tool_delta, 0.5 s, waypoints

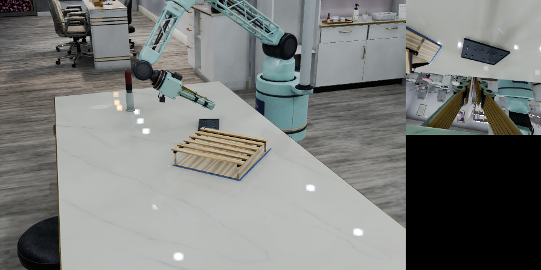R 19 675 2029, 85 50 14, -16 -1 99, 14. Base. Camera 786, 0 38 93, 100 1 0

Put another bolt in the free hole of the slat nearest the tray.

R562533544508471502500
